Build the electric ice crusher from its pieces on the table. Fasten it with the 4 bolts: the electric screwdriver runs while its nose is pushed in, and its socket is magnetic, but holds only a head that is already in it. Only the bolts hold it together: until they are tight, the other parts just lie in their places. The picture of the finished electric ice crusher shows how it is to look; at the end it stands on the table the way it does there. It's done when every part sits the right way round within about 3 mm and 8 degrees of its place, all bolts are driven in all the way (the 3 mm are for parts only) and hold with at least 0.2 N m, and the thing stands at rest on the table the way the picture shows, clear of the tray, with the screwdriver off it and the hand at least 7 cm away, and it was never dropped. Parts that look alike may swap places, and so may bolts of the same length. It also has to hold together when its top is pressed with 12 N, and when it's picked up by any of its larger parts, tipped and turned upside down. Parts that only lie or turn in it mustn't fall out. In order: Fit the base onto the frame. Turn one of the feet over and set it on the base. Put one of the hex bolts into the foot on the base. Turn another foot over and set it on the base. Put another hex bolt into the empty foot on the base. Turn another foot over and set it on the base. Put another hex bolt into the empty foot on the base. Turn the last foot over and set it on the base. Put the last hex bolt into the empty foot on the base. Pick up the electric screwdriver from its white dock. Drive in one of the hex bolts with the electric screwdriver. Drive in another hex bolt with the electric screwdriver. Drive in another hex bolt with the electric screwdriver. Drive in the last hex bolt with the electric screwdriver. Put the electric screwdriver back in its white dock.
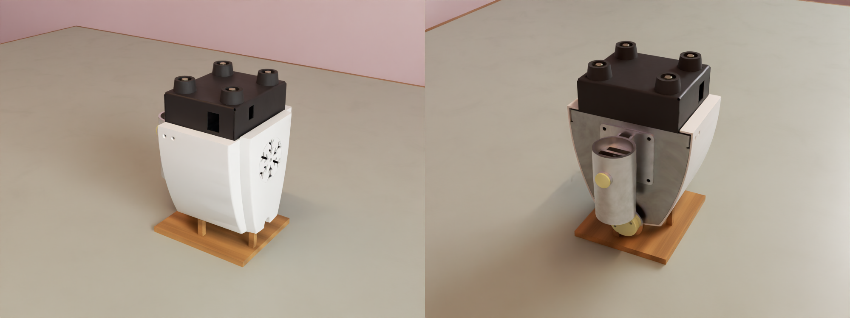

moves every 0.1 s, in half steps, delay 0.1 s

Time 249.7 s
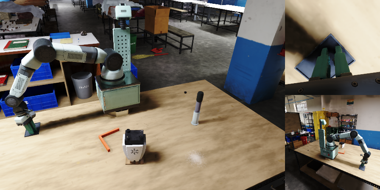C531 R338697467517598497479500402015e377577486

R500504500
hold
R500500500
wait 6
R498500501
hold
R495498503
R493498502
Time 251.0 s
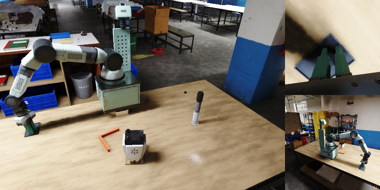C531 R338698468517598497479500402015e377577486

hold
hold
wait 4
R500502500
hold
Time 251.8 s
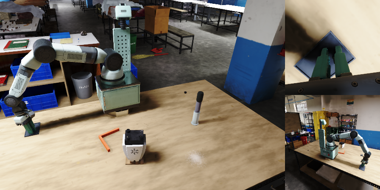C531 R337697468517598497479500402015e377577486

R500504500
R500504500
R500500500
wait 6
R500500500500500500496
hold
R500500500500500500496
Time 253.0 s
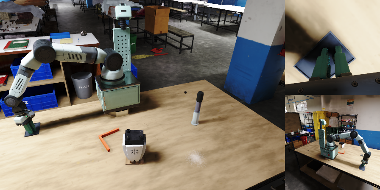C531 R337698468517598497479500402014e377578486

R500500500500500500497
hold
R500500500500500500497
hold
